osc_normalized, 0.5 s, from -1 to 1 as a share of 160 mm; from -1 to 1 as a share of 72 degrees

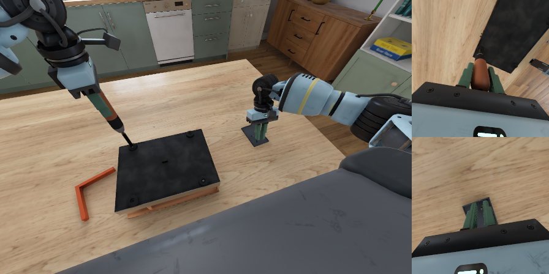R 473 -361 48, -37 2 -93, 6 100 -1, 14. L 542 131 289, 1 0 -100, -98 -18 -1, 32. Base. Head -18 53. Camera 182 -23 550, 57 -19 -80, -32 -95 0

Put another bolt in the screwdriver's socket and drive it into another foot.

[0.000, 0.000, 0.000, 0.000, 0.000, 0.000, 0.75, 0.002, 0.000, -0.012, 0.000, 0.000, 0.000, 1.00, 0.000, 0.000, 0.000, 0.000, 0.000]
